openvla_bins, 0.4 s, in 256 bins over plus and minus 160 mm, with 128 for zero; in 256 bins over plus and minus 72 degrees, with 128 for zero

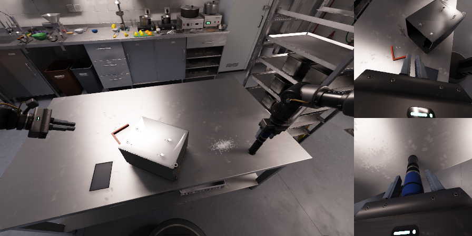R 472 99 729, 0 68 73, 100 0 0, 64. L -459 37 587, 65 19 74, 33 80 -50, 12. Base. Camera 1530, 0 -68 -73

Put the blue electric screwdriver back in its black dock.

128 99 97 128 128 128 148 128 128 128 128 128 128 29 128 128 128
